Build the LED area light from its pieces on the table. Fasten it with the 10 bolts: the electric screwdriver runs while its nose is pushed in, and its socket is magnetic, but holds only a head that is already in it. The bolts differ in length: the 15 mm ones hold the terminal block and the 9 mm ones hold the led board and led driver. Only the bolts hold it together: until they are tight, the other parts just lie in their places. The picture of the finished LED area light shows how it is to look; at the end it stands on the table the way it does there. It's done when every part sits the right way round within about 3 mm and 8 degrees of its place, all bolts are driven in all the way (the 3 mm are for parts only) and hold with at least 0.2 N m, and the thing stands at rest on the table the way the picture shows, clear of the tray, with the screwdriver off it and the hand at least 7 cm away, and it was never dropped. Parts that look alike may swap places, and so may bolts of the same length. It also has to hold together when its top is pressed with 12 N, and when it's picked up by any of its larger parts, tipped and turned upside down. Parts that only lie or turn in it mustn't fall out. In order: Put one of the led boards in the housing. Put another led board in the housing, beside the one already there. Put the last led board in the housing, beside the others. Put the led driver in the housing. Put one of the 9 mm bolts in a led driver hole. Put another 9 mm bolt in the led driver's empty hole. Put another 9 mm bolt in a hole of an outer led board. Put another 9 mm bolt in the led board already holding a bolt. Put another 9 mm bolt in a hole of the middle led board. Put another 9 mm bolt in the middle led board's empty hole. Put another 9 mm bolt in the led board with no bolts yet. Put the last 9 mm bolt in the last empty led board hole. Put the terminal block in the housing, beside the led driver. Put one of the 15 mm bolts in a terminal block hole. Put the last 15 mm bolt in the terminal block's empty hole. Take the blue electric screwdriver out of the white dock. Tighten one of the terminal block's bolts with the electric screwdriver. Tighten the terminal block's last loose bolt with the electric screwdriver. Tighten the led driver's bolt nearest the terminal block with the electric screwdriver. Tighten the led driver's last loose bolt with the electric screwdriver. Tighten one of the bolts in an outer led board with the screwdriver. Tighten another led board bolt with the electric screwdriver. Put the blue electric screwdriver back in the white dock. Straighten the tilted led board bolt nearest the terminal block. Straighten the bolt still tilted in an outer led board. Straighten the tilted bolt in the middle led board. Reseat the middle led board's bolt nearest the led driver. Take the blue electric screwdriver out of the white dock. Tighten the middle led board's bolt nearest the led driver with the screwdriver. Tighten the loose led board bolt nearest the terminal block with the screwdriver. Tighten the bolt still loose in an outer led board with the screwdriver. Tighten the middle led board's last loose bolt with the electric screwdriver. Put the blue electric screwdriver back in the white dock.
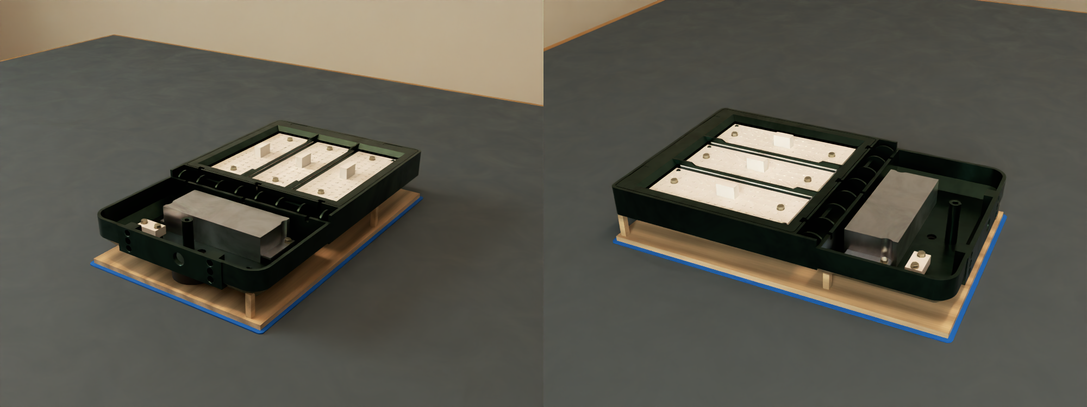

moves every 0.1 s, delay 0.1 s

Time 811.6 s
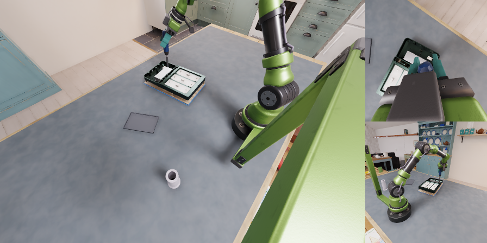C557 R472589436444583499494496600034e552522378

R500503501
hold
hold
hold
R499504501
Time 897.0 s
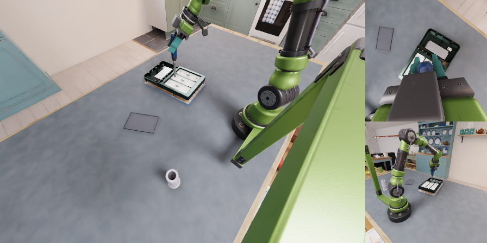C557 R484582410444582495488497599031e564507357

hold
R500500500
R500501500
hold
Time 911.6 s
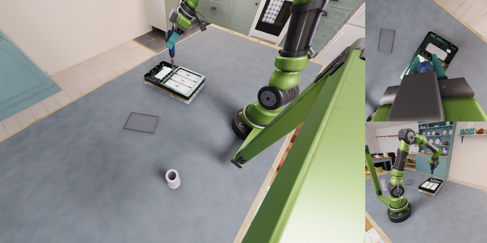C557 R482578409444583496487497599031e563507356

hold
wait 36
R503500500500499500500
R505500500500498499500
R505501500
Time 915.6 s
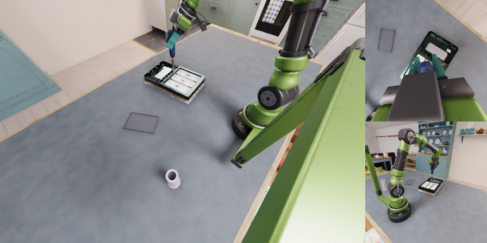C557 R483578409445583495486497599031e564507356

R504503500500499499500
hold
R501501500
hold
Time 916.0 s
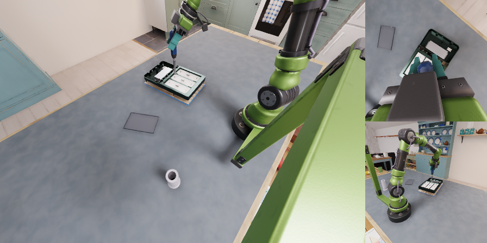C557 R484579409446584494485497599031e564507356

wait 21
R500500500
R500503500
R500505500
R500505500
R499504500
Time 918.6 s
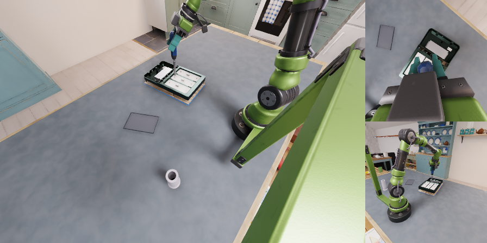C557 R484580409446584494485497599031e564507357

R499504499
R499504499
R500504500
R500503501
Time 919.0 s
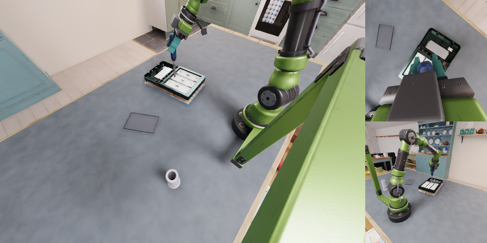C557 R483582409445584494485497599031e563508358

R501502500
R501503500
hold
hold
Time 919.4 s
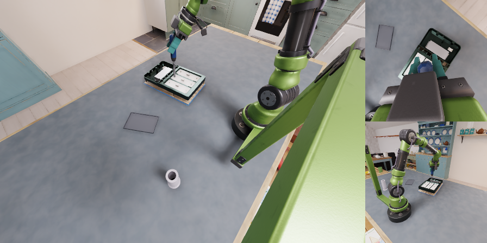C557 R483583409445583494485497599031e563508358

hold
R501503500
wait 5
R501503500
hold
R501504500
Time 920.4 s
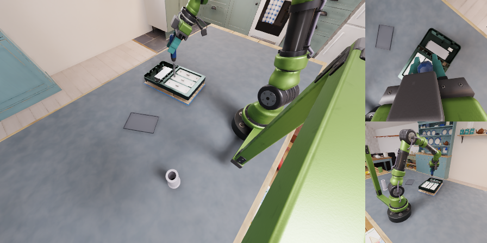C557 R483583409445583494485497599031e563508358

hold
hold
R500504501
R501504501
hold
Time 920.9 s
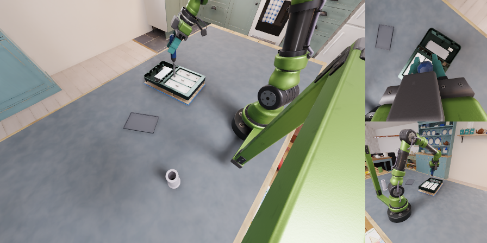C557 R483583409445583494485497599031e563508358

hold
R501504500
hold
hold
R501505500
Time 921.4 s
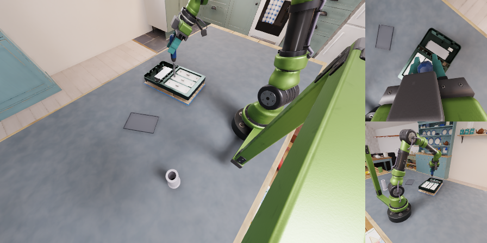C557 R483583409445583494485497599031e563508358

hold
R501505500
R500505500
hold
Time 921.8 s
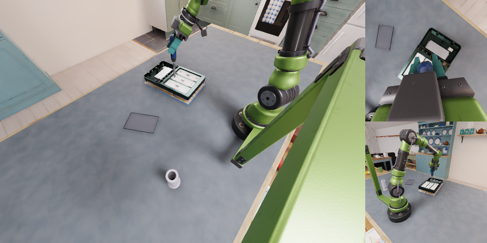C557 R483583409445583494485497599031e563508358

hold
R501505501
hold
hold
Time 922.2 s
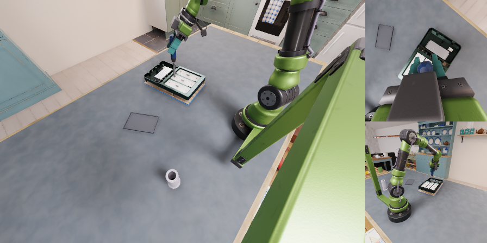C557 R483583409445583494485497599031e563508358

R501505500
hold
hold
hold
R501506500
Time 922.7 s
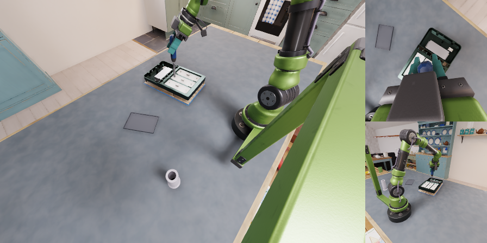C557 R483583409445583494485497599031e563508358

hold
R500506500
hold
R501507500
hold
